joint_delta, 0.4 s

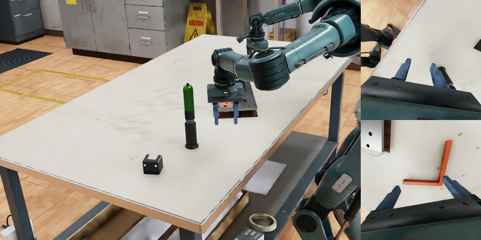R joints 75 42 -93 54 -92 72 -46, 568 -382 73, 0 -1 -100, 85 -53 0, 110. L joints 63 74 -78 118 -104 81 -16, 368 328 132, 0 0 -100, 87 49 -1, 50. Torso joints 423. Base. Camera -264 1539 776, 50 -75 -42, -85 -53 -7

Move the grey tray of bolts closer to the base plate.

R500500500499500500499500 L500500500500500501501500 B500473500
